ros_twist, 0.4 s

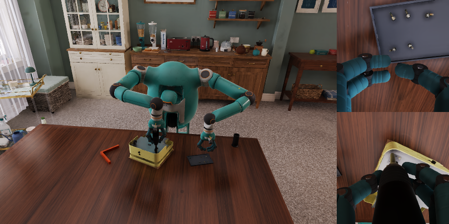R 497 -54 190, -1 -3 -100, 9 -100 3, 22, tips 0 -20 146, 12 20 146, -12 18 147. L 371 251 47, 0 0 -100, 12 -99 0, 5, tips 0 11 129, 12 -11 130, -12 -11 130. Base. Camera 1551 108 922, -89 -8 -46, -9 100 1

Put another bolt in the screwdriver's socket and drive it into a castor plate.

right_twist: {linear: {x: 0.000, y: 0.000, z: 0.000}, angular: {x: 0.00, y: 0.00, z: 0.00}}
right_gripper: {position: 0.007}
right_thumb: {thumb_x: 0.000, thumb_y: 0.000, thumb_z: 0.000}
right_index: {index_x: 0.000, index_y: 0.000, index_z: 0.000}
right_middle: {middle_x: 0.000, middle_y: 0.000, middle_z: 0.000}
left_twist: {linear: {x: 0.000, y: 0.000, z: 0.000}, angular: {x: 0.00, y: 0.00, z: 0.00}}
left_gripper: {position: 0.005}
left_thumb: {thumb_x: 0.000, thumb_y: 0.000, thumb_z: 0.000}
left_index: {index_x: 0.000, index_y: 0.000, index_z: 0.000}
left_middle: {middle_x: 0.000, middle_y: 0.000, middle_z: 0.000}
cmd_vel: {linear: {x: 0.000, y: 0.000}, angular: {z: 0.000}}
